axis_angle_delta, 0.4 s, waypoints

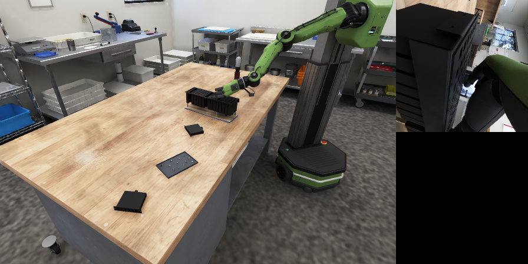R 55 -888 118, -70 -59 -41, 64 -77 1, 60, tips 14 -4 125, 15 98 125, 6 44 74, -10 40 66. Base. Camera 1140 -1290 606, -81 22 -54, 27 96 0

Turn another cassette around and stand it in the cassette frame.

position: 0.4 0.4 1.2; rotation: -0.65 0.76 0.01 3.3; gripper: 6.9; thumb: 0.1 -0.7 -0.1; index: 0.0 0.6 -0.1; middle: 0.0 0.0 0.0; ring: 0.0 0.0 0.0
base: 0.0 0.0 0.0
